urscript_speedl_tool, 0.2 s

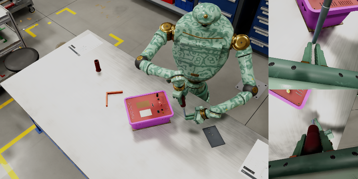R 230 1258 957, 21 98 -6, 55 -7 84, 35. L 278 1436 944, -74 63 25, 31 0 95, 9. Base. Camera 1521, -4 76 64, 100 6 0

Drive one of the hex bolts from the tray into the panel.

speedl(in_tool([0.002, 0.000, -0.001, 0.00, 0.00, 0.00]), a=5) # right
rq_move(203) # right
speedl(in_tool([-0.004, -0.001, -0.008, 0.01, -0.05, 0.11]), a=5) # left
rq_move(233) # left
set_base([0.000, 0.000, 0.00])
